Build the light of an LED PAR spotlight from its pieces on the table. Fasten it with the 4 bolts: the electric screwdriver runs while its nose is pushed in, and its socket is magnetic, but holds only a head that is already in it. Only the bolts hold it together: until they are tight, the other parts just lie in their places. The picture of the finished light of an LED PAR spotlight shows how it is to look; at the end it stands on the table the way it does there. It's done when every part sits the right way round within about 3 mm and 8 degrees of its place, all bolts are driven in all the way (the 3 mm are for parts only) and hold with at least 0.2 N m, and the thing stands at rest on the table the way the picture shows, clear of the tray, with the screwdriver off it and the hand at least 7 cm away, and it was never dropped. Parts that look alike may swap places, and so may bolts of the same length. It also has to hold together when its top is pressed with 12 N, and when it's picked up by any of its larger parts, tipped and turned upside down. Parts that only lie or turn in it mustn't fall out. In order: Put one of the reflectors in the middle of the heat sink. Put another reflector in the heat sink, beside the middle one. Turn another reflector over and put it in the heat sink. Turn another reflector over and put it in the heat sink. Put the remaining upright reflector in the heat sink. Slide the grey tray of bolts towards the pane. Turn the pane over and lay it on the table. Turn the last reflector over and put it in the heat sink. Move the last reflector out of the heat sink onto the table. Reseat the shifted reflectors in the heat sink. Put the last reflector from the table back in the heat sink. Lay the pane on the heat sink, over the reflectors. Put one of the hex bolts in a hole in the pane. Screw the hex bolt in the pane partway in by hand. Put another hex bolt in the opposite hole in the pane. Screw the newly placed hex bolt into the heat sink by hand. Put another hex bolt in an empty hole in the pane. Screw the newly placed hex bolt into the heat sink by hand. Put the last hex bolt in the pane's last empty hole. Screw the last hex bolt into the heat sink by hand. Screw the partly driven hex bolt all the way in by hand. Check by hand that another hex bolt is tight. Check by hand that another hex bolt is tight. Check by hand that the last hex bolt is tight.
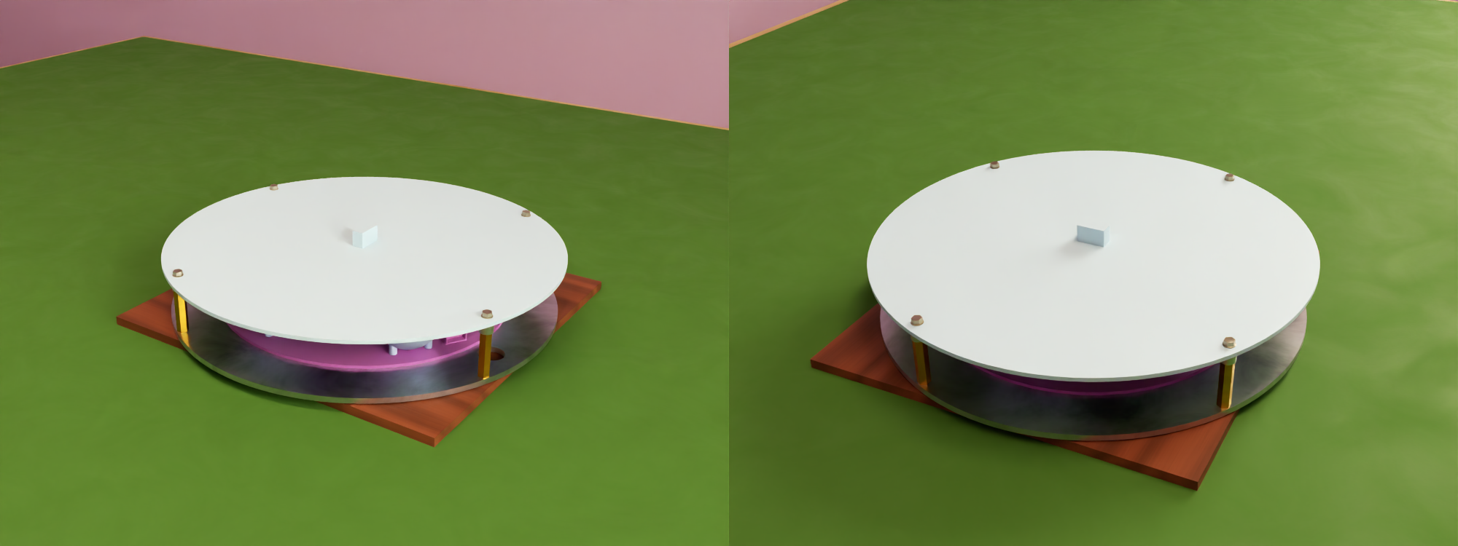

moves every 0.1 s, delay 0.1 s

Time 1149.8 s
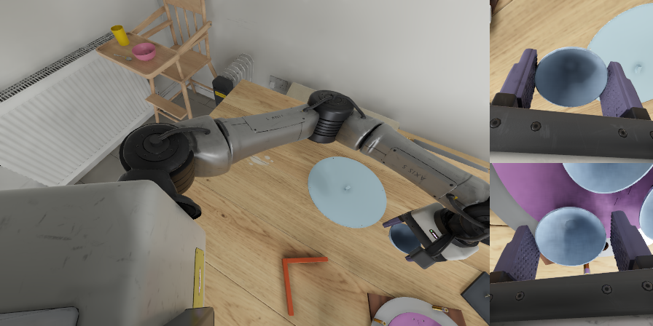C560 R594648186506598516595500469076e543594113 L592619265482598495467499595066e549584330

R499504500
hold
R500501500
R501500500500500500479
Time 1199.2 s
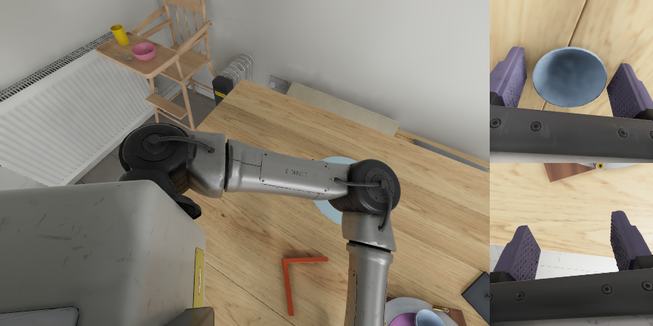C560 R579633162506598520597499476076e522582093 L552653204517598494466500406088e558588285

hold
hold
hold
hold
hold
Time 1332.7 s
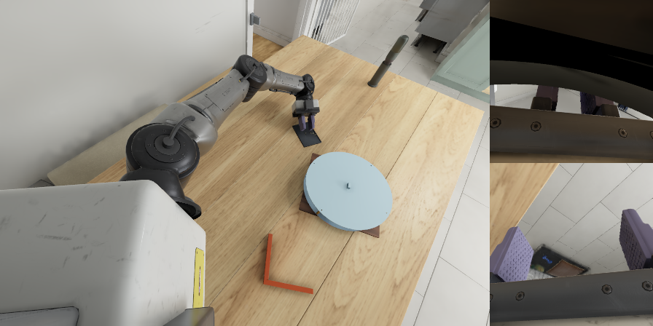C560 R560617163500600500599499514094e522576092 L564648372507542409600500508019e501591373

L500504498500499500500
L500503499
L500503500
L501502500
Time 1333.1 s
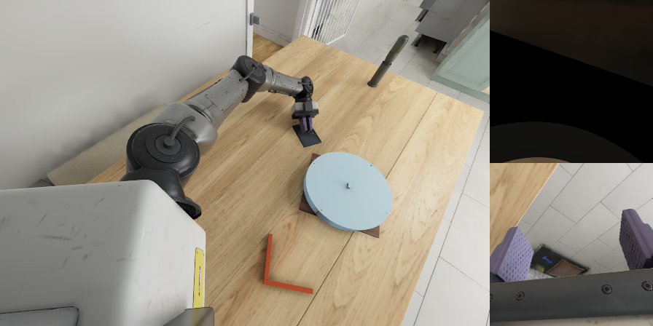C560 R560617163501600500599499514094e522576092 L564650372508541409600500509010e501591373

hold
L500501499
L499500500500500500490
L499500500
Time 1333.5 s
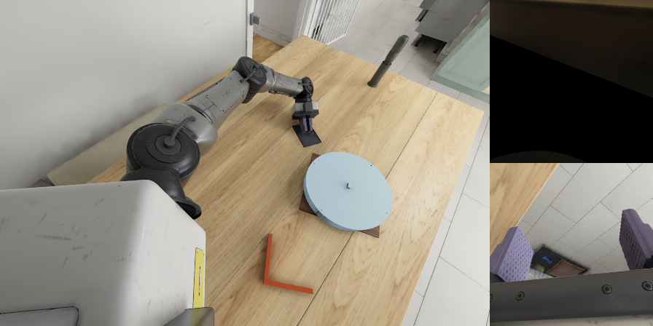C560 R560617163501600500599499514094e522576092 L564650371508541409600500509010e501591373

hold
hold
hold
hold
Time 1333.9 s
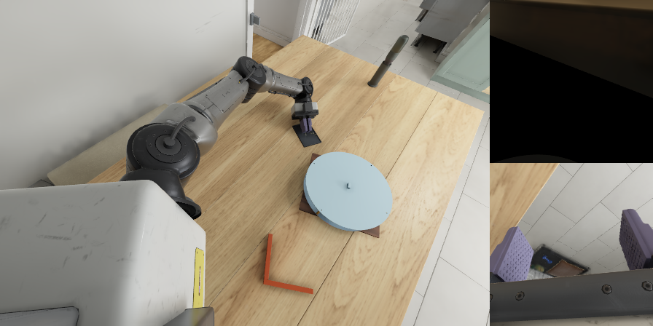C560 R560617163501600500599499514094e522576092 L564650371508541409600500509005e501591373

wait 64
L500499500
L501490499501500500500e497489505
L502480496502500500500
L507473487506500501500
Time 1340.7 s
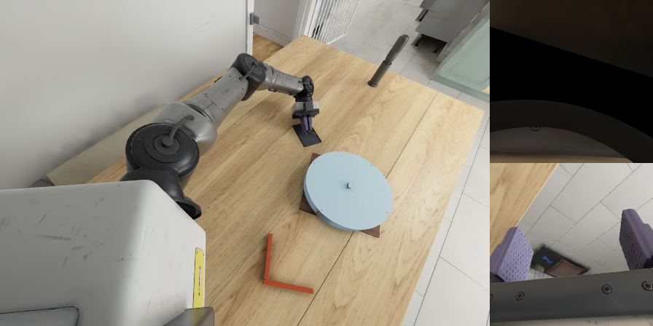C560 R560616163500600500599500514094e522576092 L565646371508543410600500509005e499587375

L512472477510499503500
L517473467514499503500
L519475463516498504500
L520475462517498504500
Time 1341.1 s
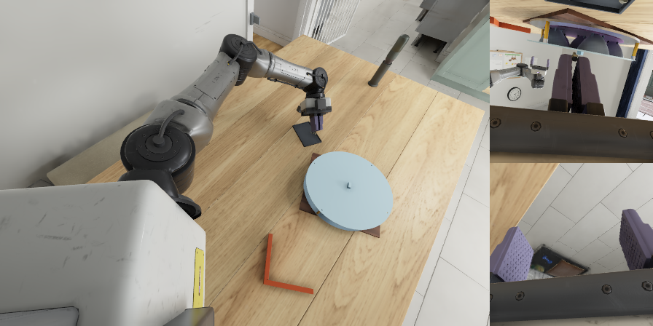C560 R560616164500600500599499514094e522576091 L571635358507559420599503511005e493577379

L520475463516498504500
L520475464516499503500
L520476464516499504500
L520475464517498504500e521481493
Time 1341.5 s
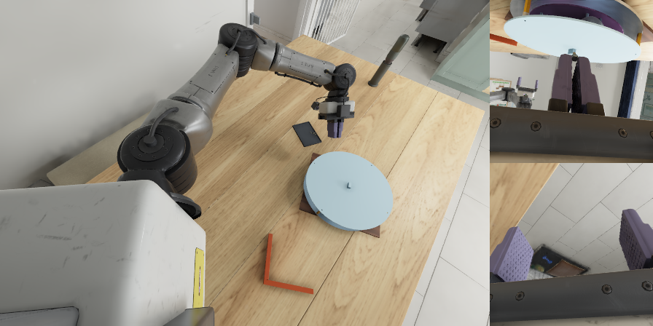C560 R560616164500600500599499514094e522576092 L579625343505577436599506514005e497571378

L519476463517498504500
L520483460517498503500
L522494458517498504500
L523504458517498503500e542486477
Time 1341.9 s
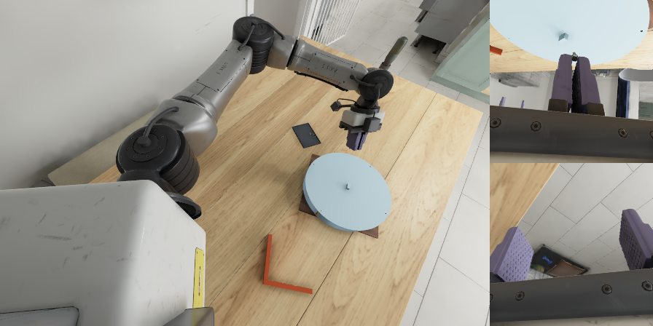C560 R560618164500600500599500514094e522577092 L587620327502590457598507518005e509566373

L524513460517498503500
L523517461517497502500
L523517461517497502500
L522516460517497502500
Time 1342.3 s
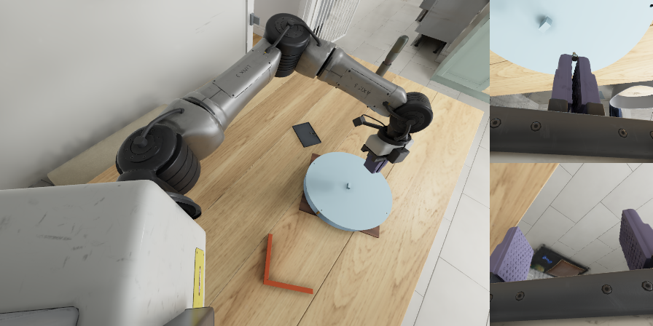C560 R560617163501600500599499514094e522576092 L597625311499598481597505523005e528561360

L522516459517498502500e544492453
L520515461516498502500
L518513464515498502500
L514510472511498501500
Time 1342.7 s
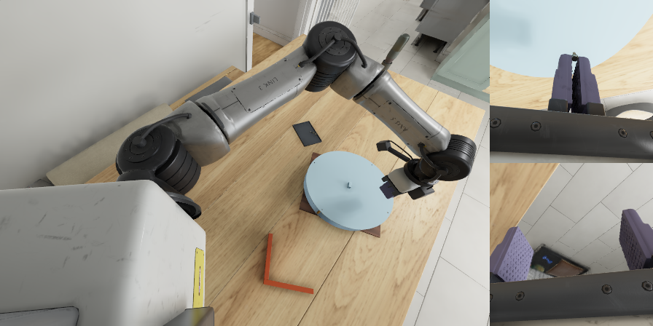C560 R560616163500600500599500514094e522576092 L605629295496600504596502527005e544558340

L510509480508499501500
L506507489505499501500
L504506493503500500500
L502505496
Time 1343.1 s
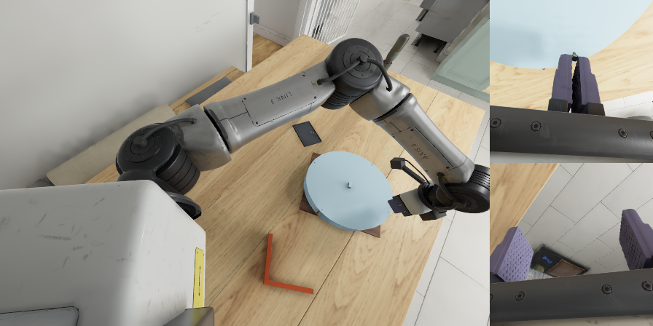C560 R560616163500600500599499514094e522576092 L608633289495599512596501529005e550559331

L501504498501500500500
L500503499
L500503499
hold
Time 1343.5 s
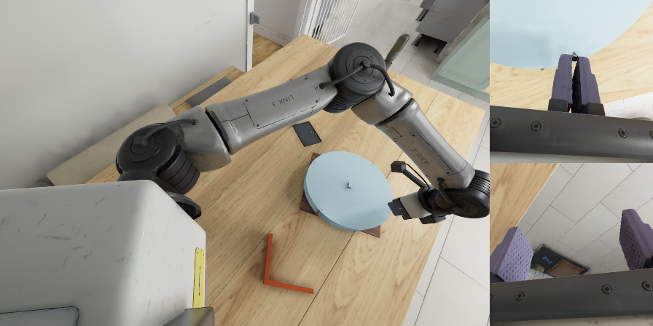C560 R560616163501600500599499514094e522576092 L608634288495599513596501529005e550560330

hold
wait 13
L502502496
L504505488
L505508484
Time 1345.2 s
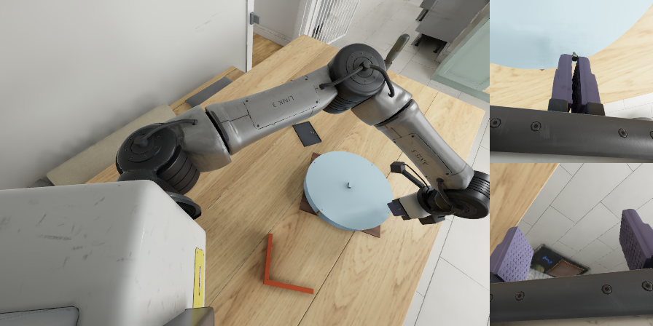C560 R560616164501600500599499514094e522576091 L609635287495599513596501529005e551561328

L503508490
L500507498
L500507501
L500506500
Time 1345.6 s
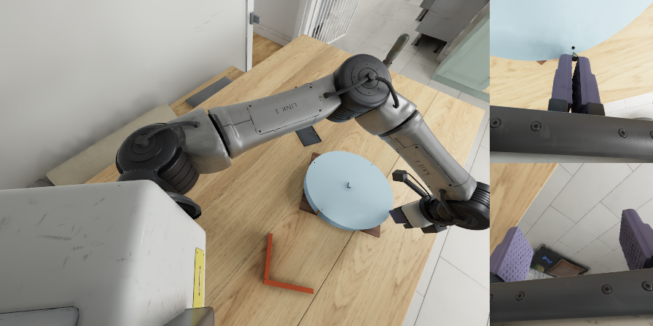C560 R560616164501600500599499514094e522576092 L610638284495599513596501529005e552563326

L500504500
L500502501
hold
L500502500
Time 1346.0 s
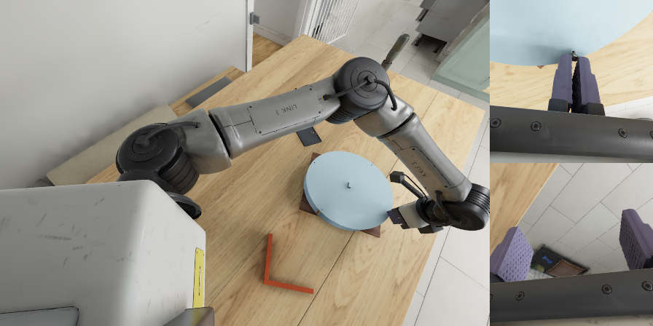C560 R560616164501600500599499514094e522576092 L610639284495599513596501529005e552564326

L500503499
hold
L500504500
hold
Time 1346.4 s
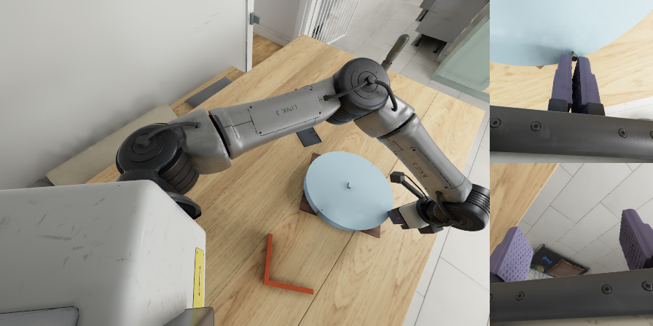C560 R560616164501600500599499514094e522576091 L610639284495599514596501529005e553564325

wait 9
L499503499
L500501499
hold
L499502500
L499502500
hold
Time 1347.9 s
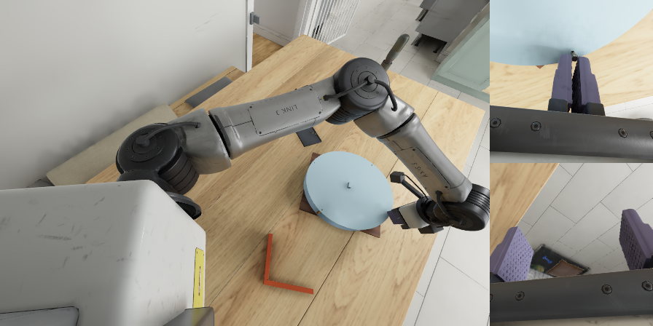C560 R560616164501600500599499514094e522576092 L610639284495599513596501529005e553564325

hold
hold
hold
hold
hold
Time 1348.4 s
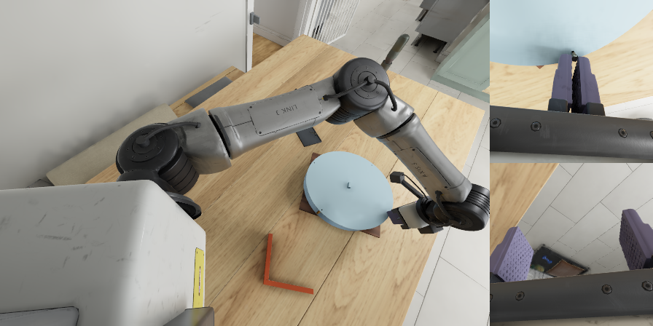C560 R560616164501600500599499514094e522576091 L610639284495599513596500529005e553564325

hold
hold
L499501500
L498500500
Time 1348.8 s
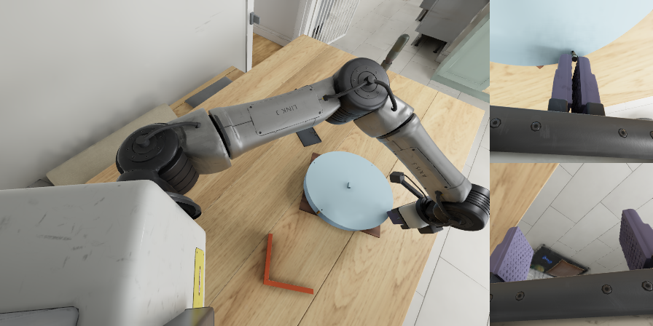C560 R560616164501600500599499514094e522576092 L610640284495599513596501529005e553564325

hold
L500500499
L502500499
L503500499
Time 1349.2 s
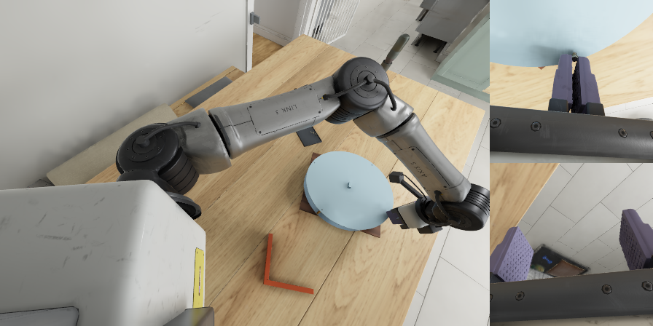C560 R560616164501600500599499514094e522576091 L610640284495599513596501529004e553564325

L502500501
L501501502
L500501502
L498501502
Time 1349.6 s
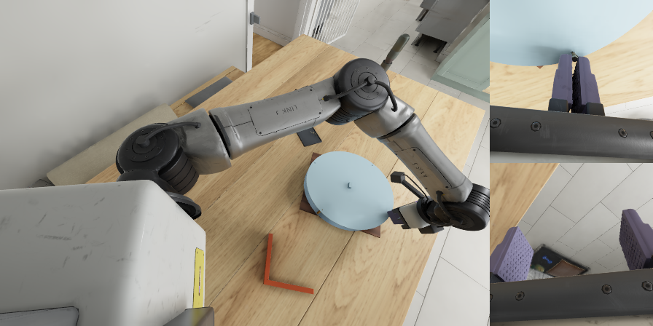C560 R560616163501600500599499514094e522576092 L610640284495599513596501529004e553564325

L497501500
L498501498
L499501497
L500502497
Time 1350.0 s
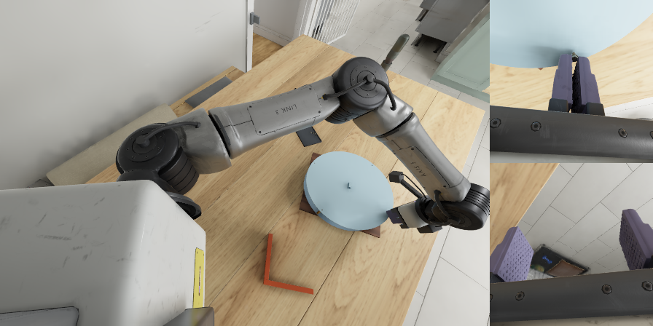C560 R560616164501600500599499514094e522576091 L609640284495599513596501529004e552564326

hold
L501501500
L501500501
hold
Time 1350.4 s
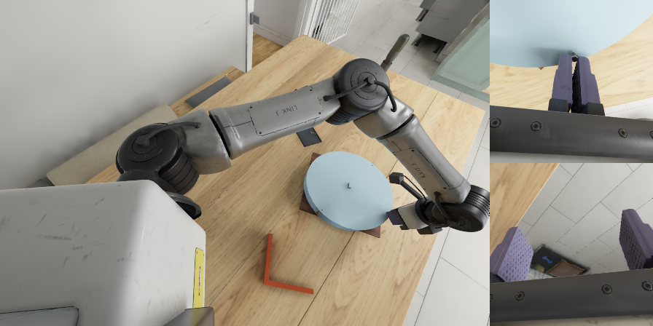C560 R560616163500600500599499514094e522576092 L610640283495599513596501529004e553564325

hold
L500501500
hold
hold
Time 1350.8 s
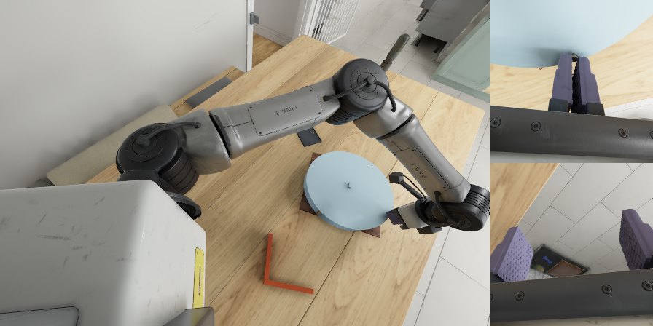C560 R560616163501600500599499514094e522576092 L610640284495599513596501529004e553564325

hold
hold
hold
hold
hold
hold
L500502500
hold
L500502500
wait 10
L499501501
L498501501
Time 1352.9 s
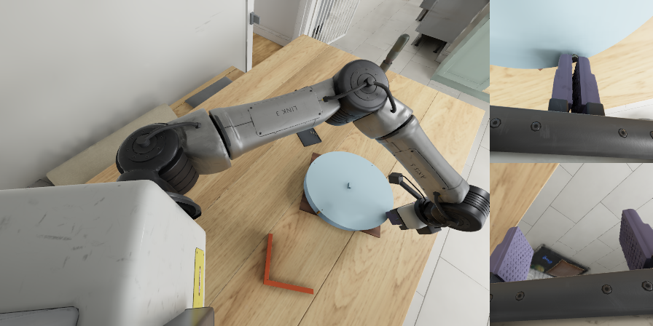C560 R560616163501600500599499514094e522576092 L610641284495599513596501529004e553565325

L498500501
hold
hold
hold
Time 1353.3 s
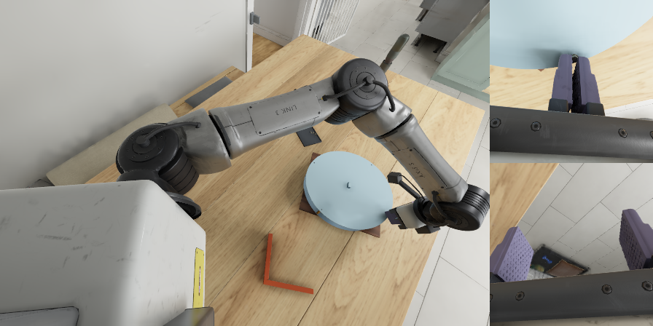C560 R560616163501600500599499514094e522576092 L609641284495599513596501529004e552564326

hold
L501501500
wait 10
L500500499
L501500499
hold
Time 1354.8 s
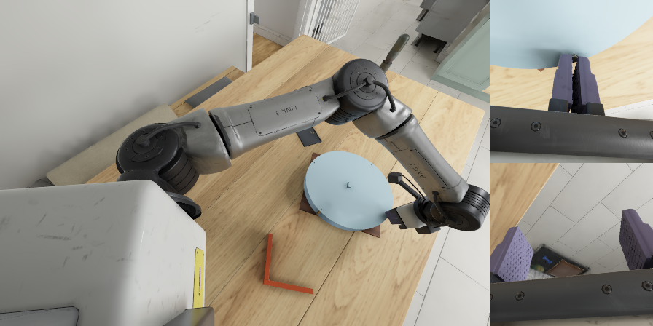C560 R560616164501600500599499514094e522576092 L609641284495599513596501529004e553564325

L501500499
L501500498
hold
L500501499
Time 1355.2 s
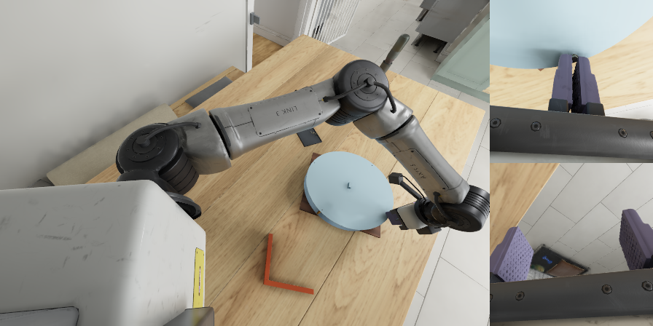C560 R560616164500600500599499514094e522576091 L610641283495599514596501529004e553565325

hold
hold
L500501500
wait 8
L501501500
hold
L502501500
